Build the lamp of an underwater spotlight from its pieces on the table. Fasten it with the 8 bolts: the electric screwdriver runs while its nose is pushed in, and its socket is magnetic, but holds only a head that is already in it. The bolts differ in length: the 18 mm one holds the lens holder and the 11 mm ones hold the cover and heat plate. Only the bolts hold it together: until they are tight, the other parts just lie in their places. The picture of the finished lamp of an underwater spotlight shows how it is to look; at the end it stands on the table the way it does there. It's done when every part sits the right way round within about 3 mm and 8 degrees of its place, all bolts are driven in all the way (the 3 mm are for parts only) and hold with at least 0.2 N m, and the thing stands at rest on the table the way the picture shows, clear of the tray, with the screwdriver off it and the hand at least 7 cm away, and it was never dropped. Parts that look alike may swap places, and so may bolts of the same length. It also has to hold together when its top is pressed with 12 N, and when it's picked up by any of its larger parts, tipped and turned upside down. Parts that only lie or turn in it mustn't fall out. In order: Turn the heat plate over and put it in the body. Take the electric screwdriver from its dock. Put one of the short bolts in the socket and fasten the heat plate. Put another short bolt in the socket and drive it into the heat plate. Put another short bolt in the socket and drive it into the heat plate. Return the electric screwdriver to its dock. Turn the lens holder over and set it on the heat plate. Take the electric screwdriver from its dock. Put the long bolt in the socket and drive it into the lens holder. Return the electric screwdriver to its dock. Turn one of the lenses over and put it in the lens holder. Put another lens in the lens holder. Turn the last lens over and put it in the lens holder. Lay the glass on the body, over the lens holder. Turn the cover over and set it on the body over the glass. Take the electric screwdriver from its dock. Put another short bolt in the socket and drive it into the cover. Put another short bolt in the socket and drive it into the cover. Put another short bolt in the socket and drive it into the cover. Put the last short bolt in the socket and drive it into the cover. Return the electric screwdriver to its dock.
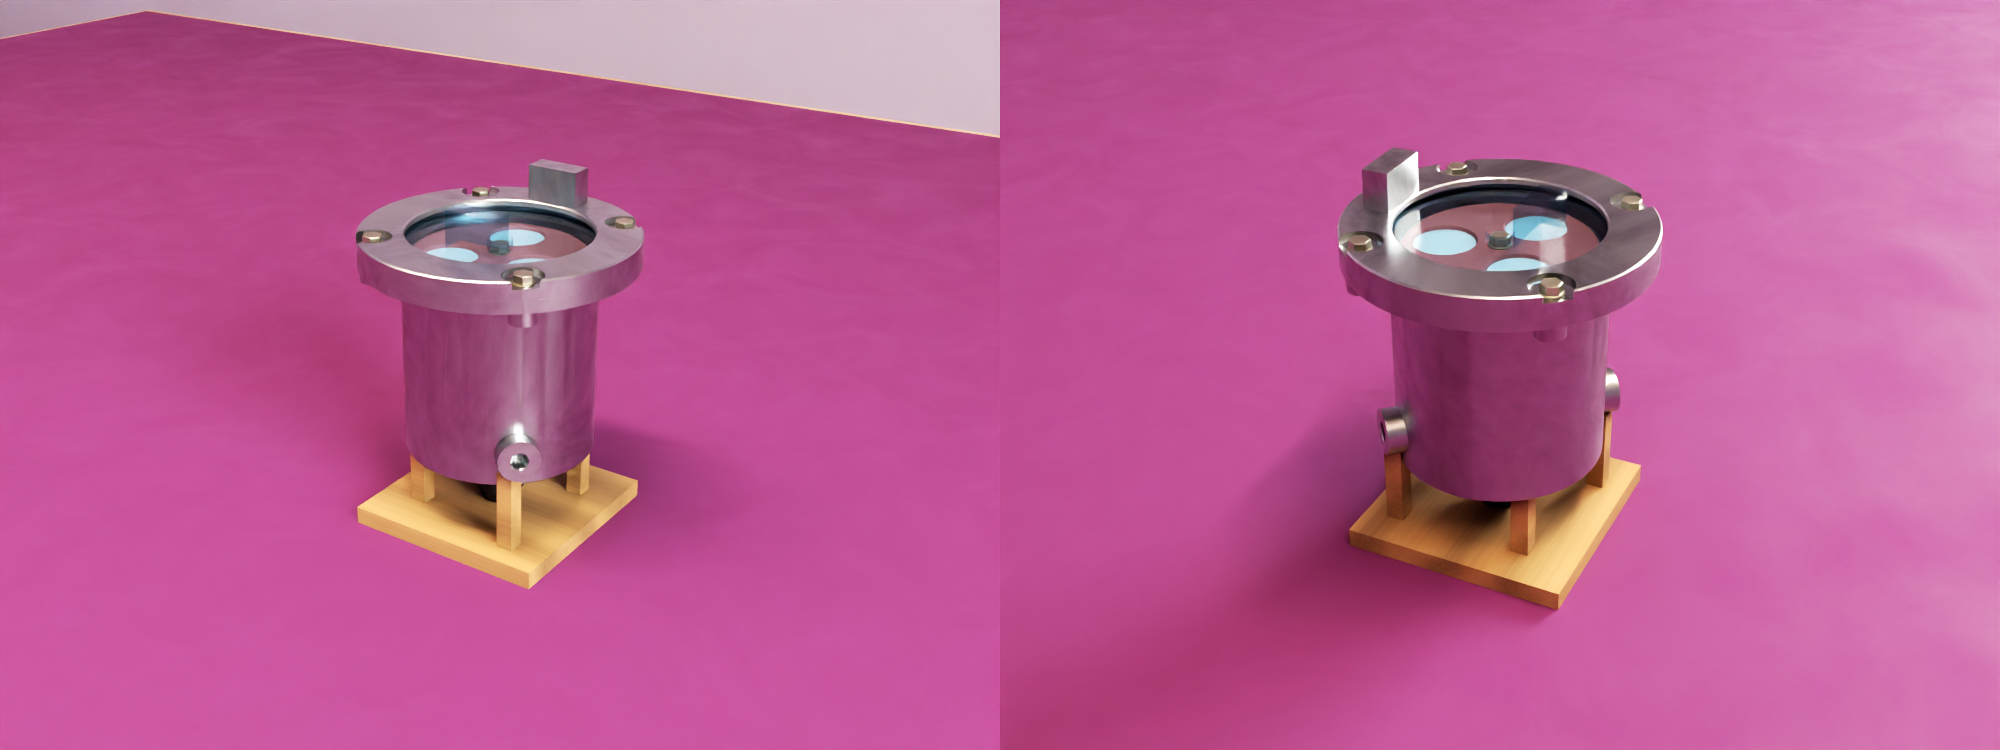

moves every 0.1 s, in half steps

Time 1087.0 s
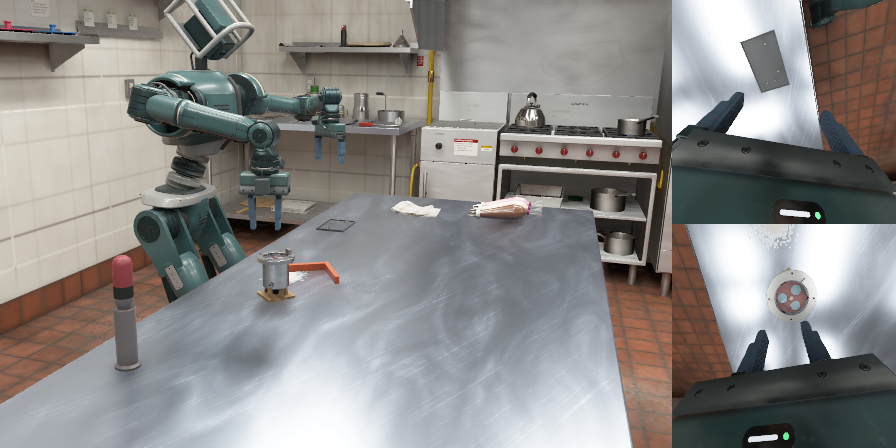C513 R455594627500600500599500483051e386525650 L494583823500600500434500575106e470543893

R423462445499598502510
R425462446499596502500
R426460447500598500509e452500502
R429460450500594500500
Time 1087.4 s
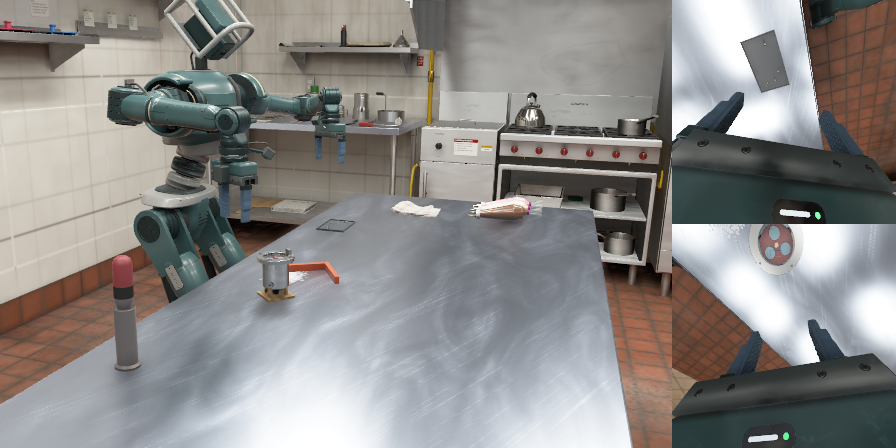C513 R441586617500600499570500429065e373526650 L494583823500600500434500575106e470543893

R431460451500592500505
R438464456502582501500
R449472465502568501500
R462482476499550502500
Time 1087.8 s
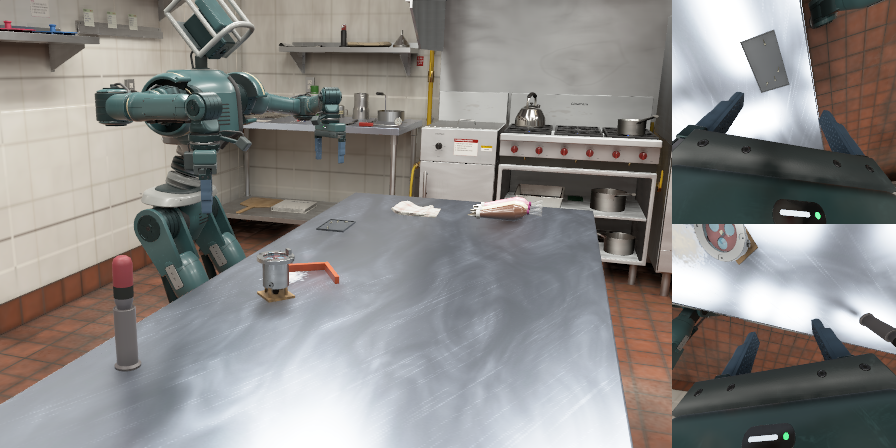C513 R427578607500600500509500400074e367527651 L494583823500600500434500575106e469542893

R476490484499532502500
R488496491499516502500
R497498497500506500505
R500500500500500500500
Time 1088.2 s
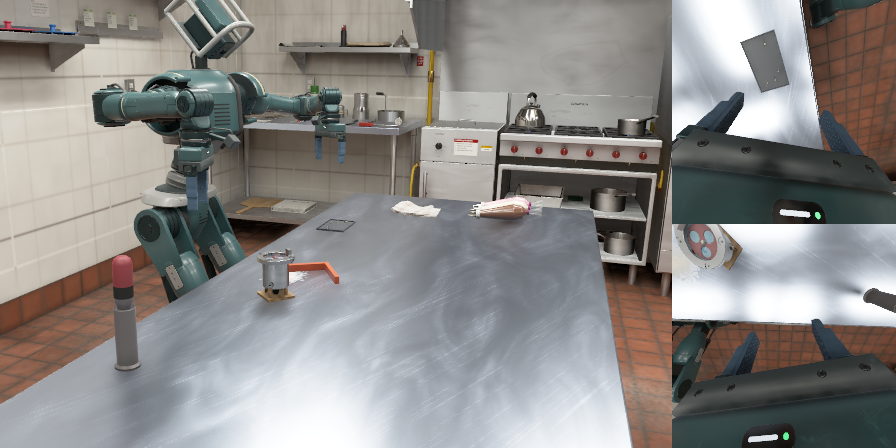C513 R423577605500600500493500400075e366527651 L494583823500600500434500575106e469542893

hold
R500500500500498500497
R500500500500500500500
hold
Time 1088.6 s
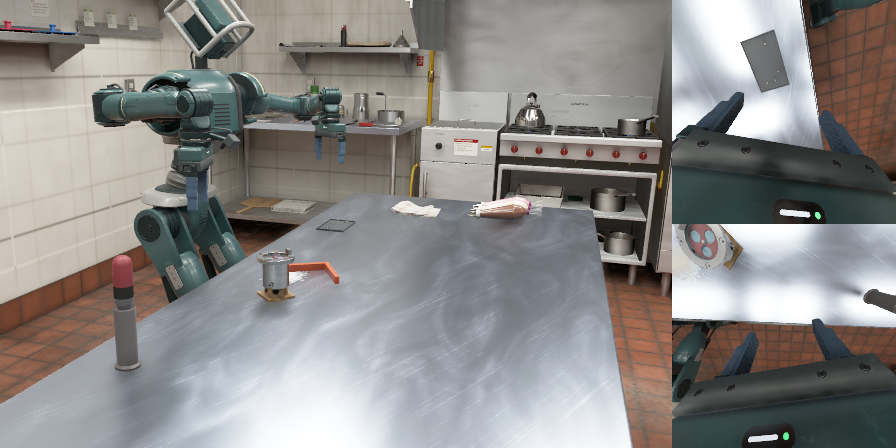C513 R423577605500600500494500400076e366528651 L494583823500600500434500575106e469542893

hold
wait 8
B500499500
B500495500
B500490500
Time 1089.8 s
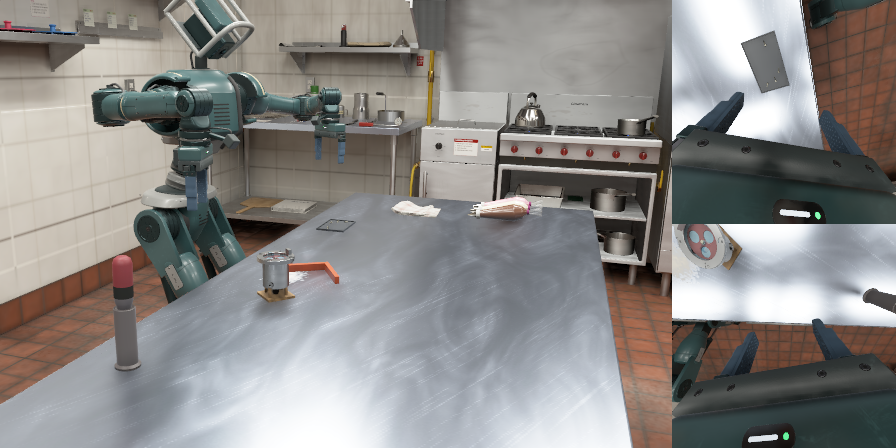C513 R423576604500600500494500400076e365528650 L494583822500600500434500575106e469542892

B501486500
B501482500
B501478500
B501474500
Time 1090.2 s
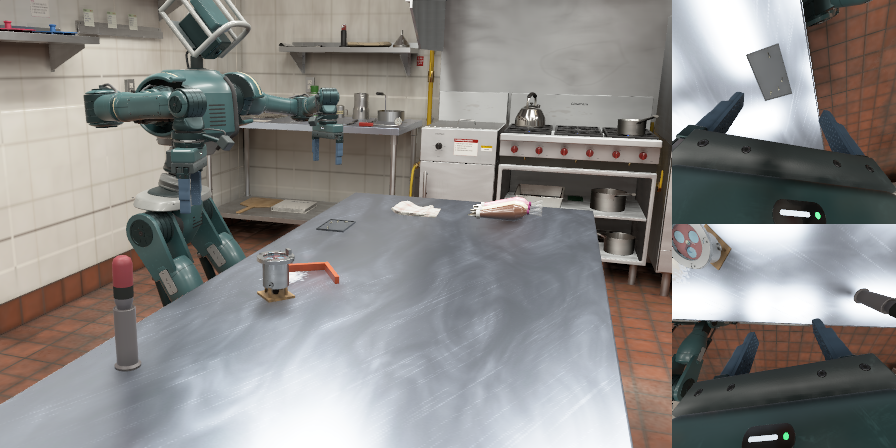C513 R421576597500600500494500400076e363528644 L492583816499600500434500575106e467542885

B501471500
B502468500
B502466500
B502463500
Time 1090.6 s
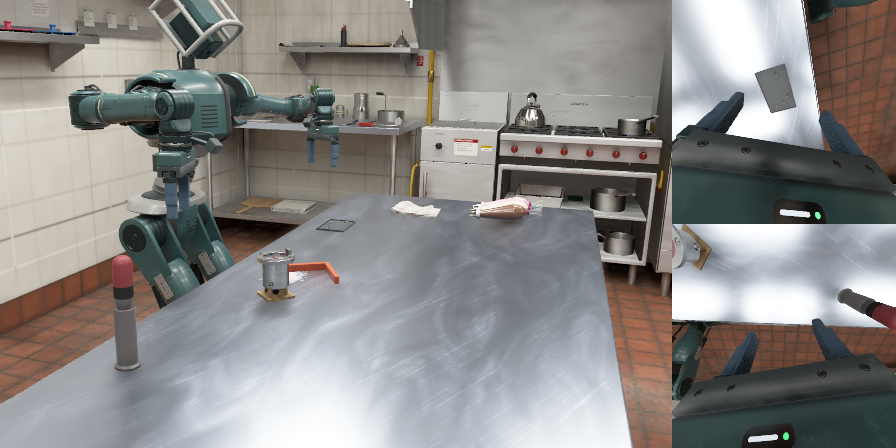C513 R417577583500600500494500400076e360528631 L488583801500600500434500575106e463542872

B501462500
B501461501
B502461501
B502460500
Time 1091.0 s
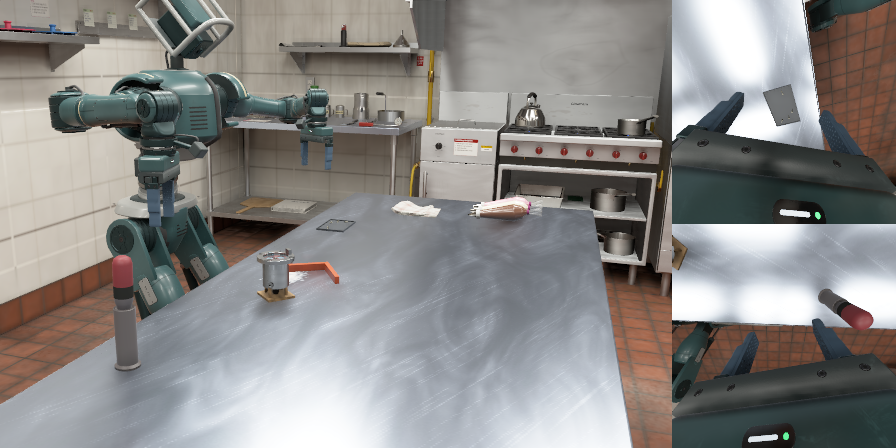C513 R412576567500600500494500400076e355528615 L483583786500600500434500575106e458542857

B502461500
B502463500
B502465500
B501467500
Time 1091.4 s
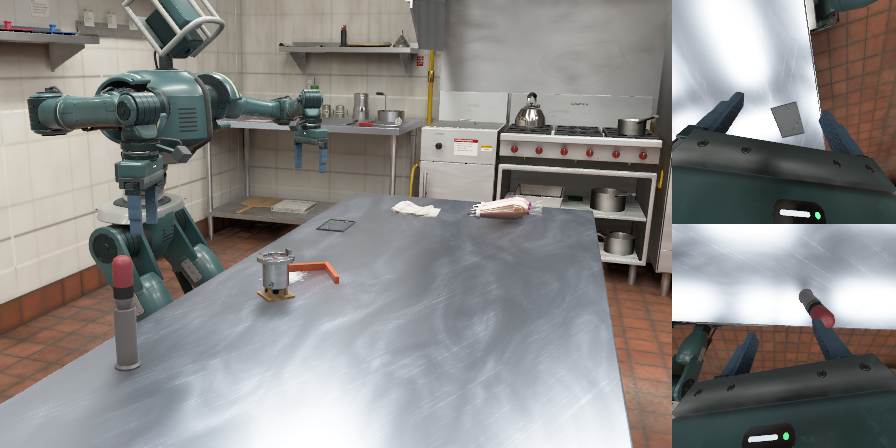C513 R408577552500600500494500400076e351528600 L479583770500600500434500575106e454542842

B501470500
B501473500
B501476500
B501480500
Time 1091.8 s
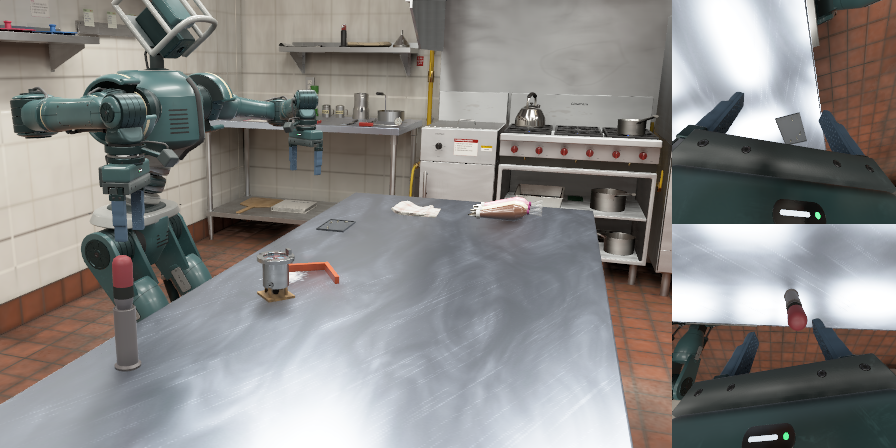C513 R405577541500600500494500400076e347528589 L475583760500600500434500575106e451542831

B501484500
B501488500
B500493500
hold
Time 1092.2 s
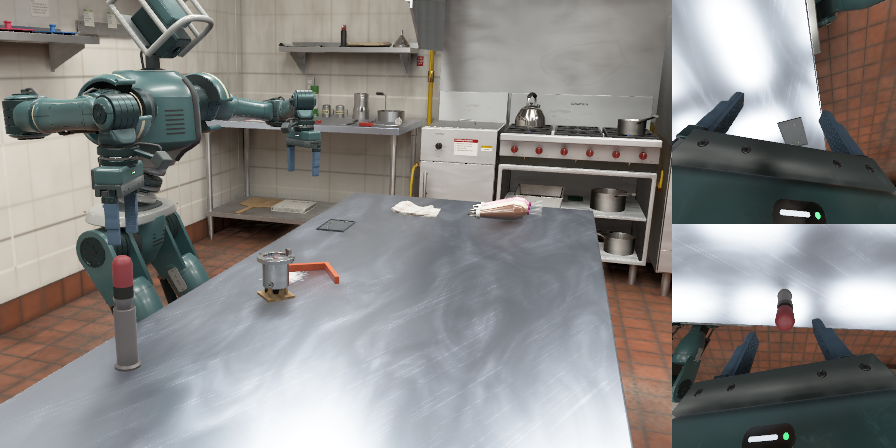C513 R403577537500600500494500400076e346528584 L474583756500600500434500575106e449542825

hold
hold
hold
hold
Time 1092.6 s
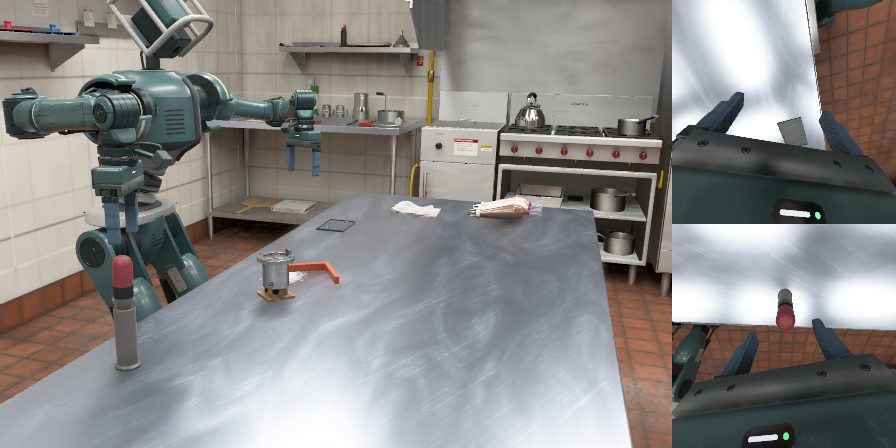C513 R403577537500600500494500400076e346528584 L474583756500600500434500575106e449542826

hold
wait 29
L500500500500500500495
L506506511
L517516528500500500493
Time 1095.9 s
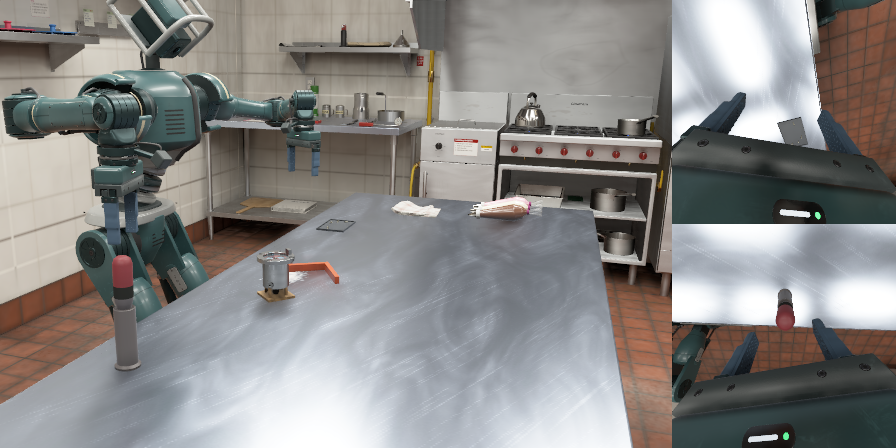C513 R403577537500600500494500400076e346528584 L474583757500600500434500575101e449542826

L529528551500500500493
L537534569500502500500
L542540579500502500493
L545542582
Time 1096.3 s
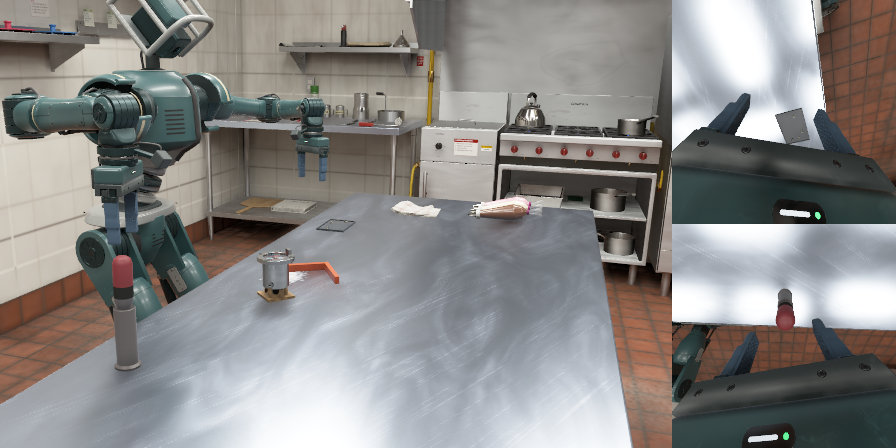C513 R403577537500600500494500400076e346528584 L482590770499600499434500575087e441539833

L546544585500502500493
L546544583
L546542583501502498493
L549540582
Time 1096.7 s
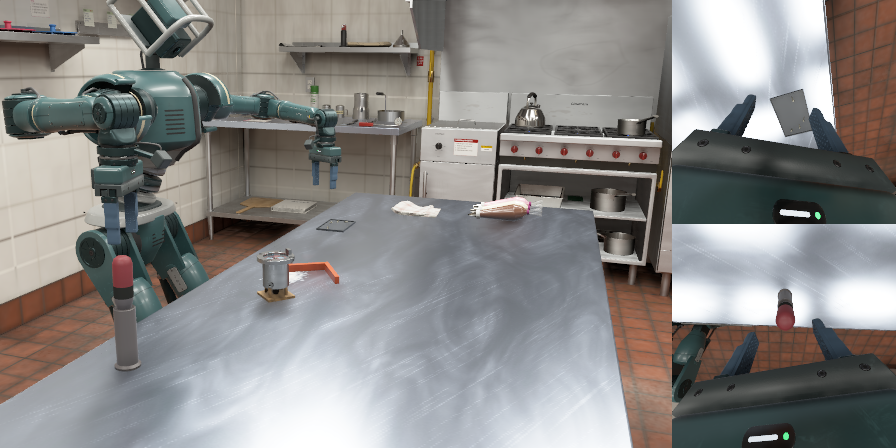C513 R403577537500600500494500400076e346528584 L491599787499600499435500576072e435537836

L549542582500500500493
L548544584500500500500
L548546584501502498493
L549546587
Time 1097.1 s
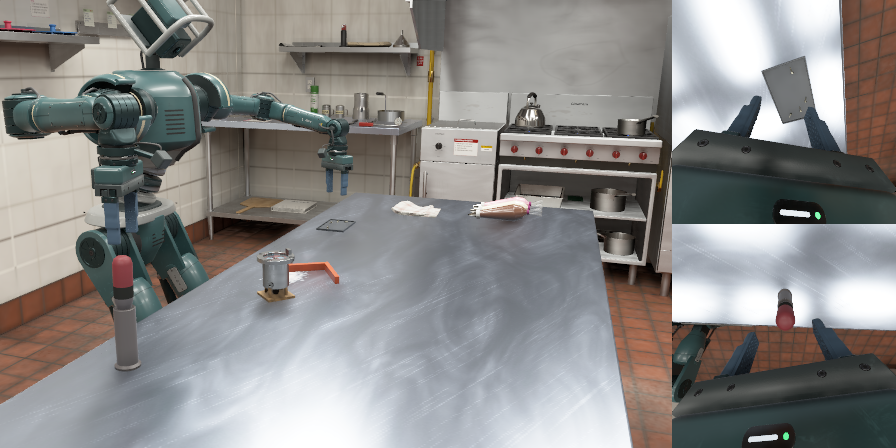C513 R403577537500600500494500400076e346528584 L502609805500600499436501576058e435538836

L548546584500502500493
L546544583
L539546569500502500493
L529548552
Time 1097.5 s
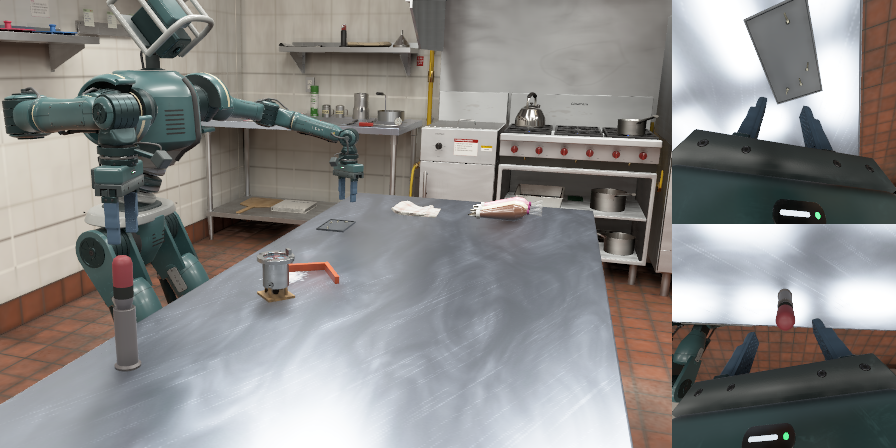C513 R403577537500600500494500400076e346528584 L511618822499600498436501577044e439544833

L515554527503500499493
L509560510
L502552501501500498493
L501536498
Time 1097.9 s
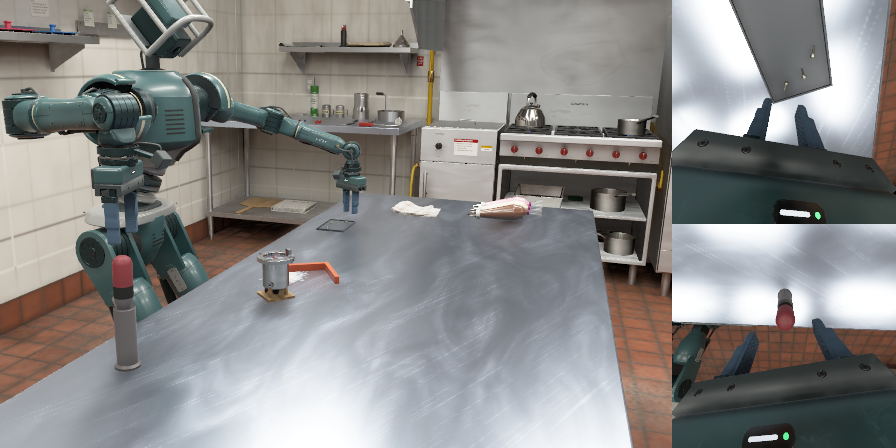C513 R403577537500600500494500400076e346528584 L513630826500600499437501577030e442549829

L500518500500500500493
L501508498
L500500500500500500493
hold
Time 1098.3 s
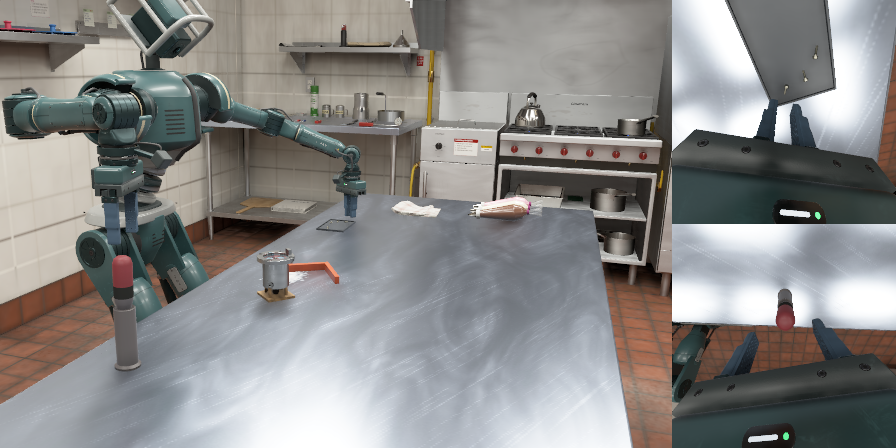C513 R403577537500600500494500400076e346528584 L513632826500600499437501577019e443550828

hold
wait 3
L500500500500500500503
hold
L500500500500500500497
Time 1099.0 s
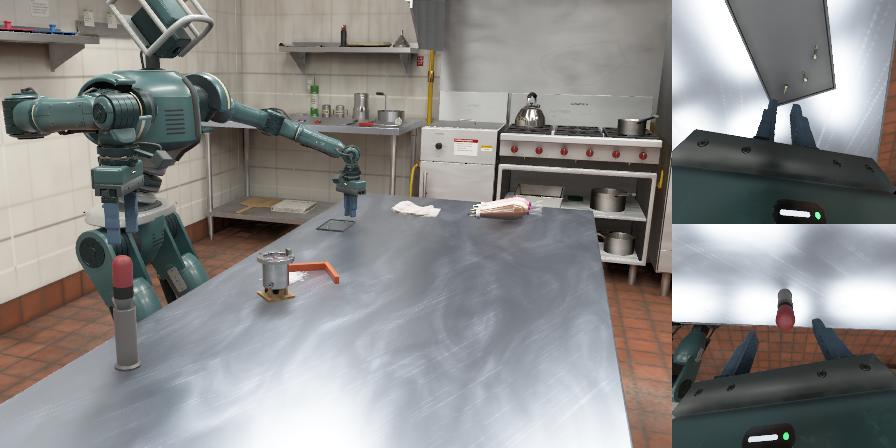C513 R403577537500600500494500400076e346528584 L513632826500600499437501577019e443550829

hold
hold
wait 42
R500502500500500500494
R498512499
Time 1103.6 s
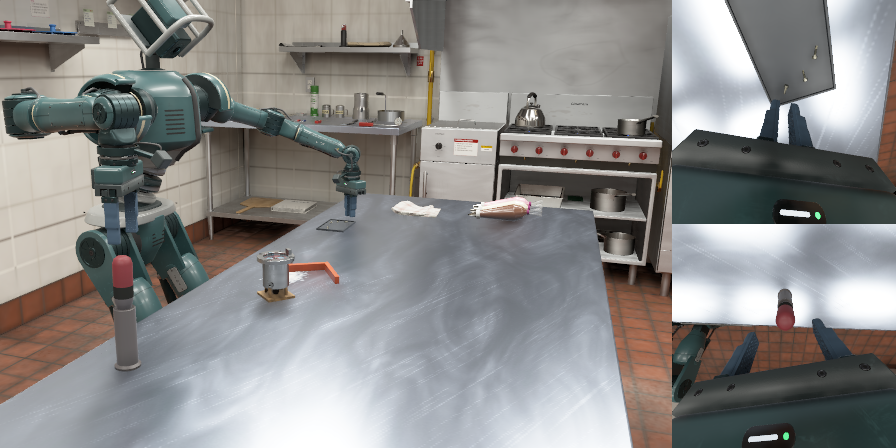C513 R403577537500600500494500400076e346528584 L513632826500600499437501577014e443550829

R496524500500500500482
R494540500
R494552500
R494566498
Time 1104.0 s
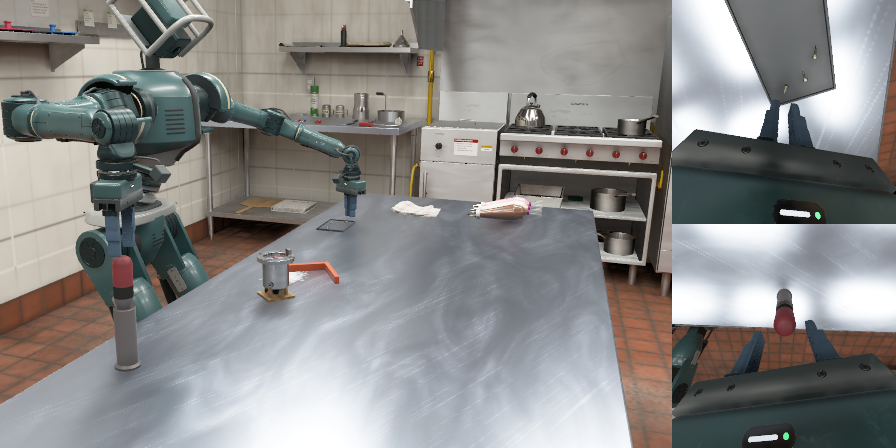C513 R402584537500600500494500400058e345529584 L513632826500600499437501577014e443550829

R497572497
R499576497
R501570498
R500556500
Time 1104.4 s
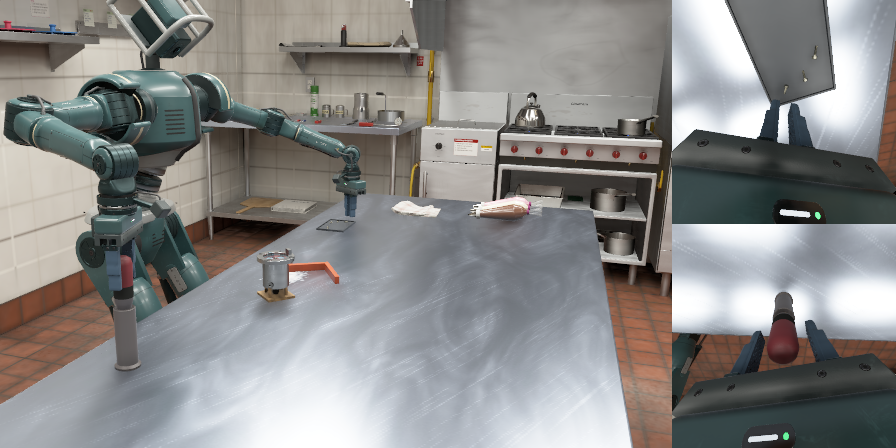C513 R402598537500600500494500400058e346530584 L513632826500600499437501577014e443550829

R502538501
R502518501
hold
hold
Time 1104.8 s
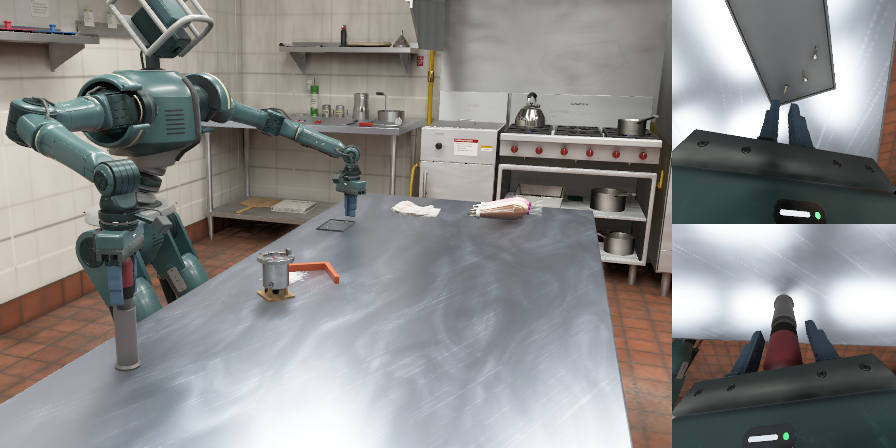C513 R402605537500600500494500400058e347531583 L513632826500600499437501577014e443550829

R498498499500500500460
R500500500500500500460
R500500500500500500460
R500500500500500500460
